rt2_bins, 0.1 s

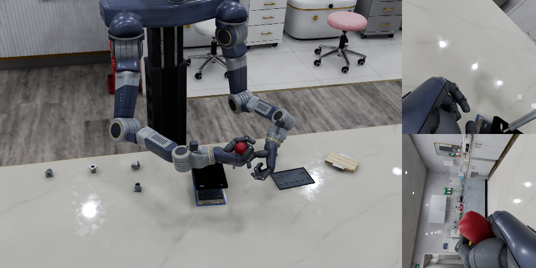R 573 61 302, -21 87 45, 87 37 -33, 0, tips 35 61 104, 20 35 71, 6 36 68, -9 32 63, -22 31 60. L 511 93 108, -7 -93 -37, -83 -15 54, 6, tips 18 -32 107, 18 -62 108, 7 -43 74, -10 -40 66, -21 -39 59. Base. Camera 1615 -572 1149, -75 33 -57, 38 92 2

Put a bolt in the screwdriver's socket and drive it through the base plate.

0 113 125 131 123 114 137 255 128 128 128 128 128 128 128 128 128 128 128 128 128 128 128 126 128 130 137 115 113 241 128 128 128 128 128 128 128 128 128 128 128 128 128 128 128 128 128 128
